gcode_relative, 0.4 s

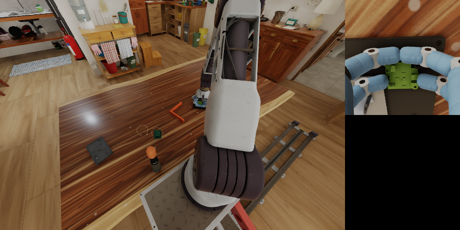R 664 -376 776, 0 0 -100, 68 73 0, 0, tips 18 -9 130, 18 4 130, -18 25 130, -18 -25 130. Base. Head -34 50. Camera 266 147 1398, 53 -36 -77, -56 -83 0

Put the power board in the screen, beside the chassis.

G91 G1 X0.8 Y1.2 Z-1.0
